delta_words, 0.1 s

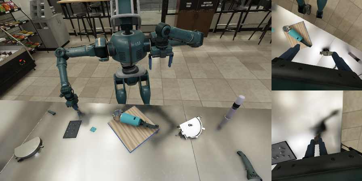R -558 828 730, 0 100 1, 3 -1 100, 14. L 125 425 689, 0 100 0, 99 0 15, 110. Base. Camera 1618, -4 67 74, 100 6 0

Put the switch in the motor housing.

R up 7 close 14 L down 9 near 10 tipaway 2 ccw 4 tipleft 2 close 2 B500500500
